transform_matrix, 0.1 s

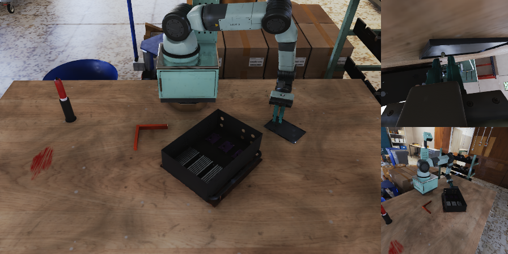R 191 378 31, 78 -25 -57, 31 95 0, 13. Camera 1176 1 897, -74 1 -67, 1 100 0
matrix: -0.546 0.307 0.780 0.191 0.176 0.952 -0.251 0.378 -0.819 0.000 -0.574 0.031; gripper: 0.013

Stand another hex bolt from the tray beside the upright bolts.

matrix: -0.546 0.308 0.779 0.191 0.177 0.951 -0.251 0.378 -0.819 0.001 -0.574 0.026
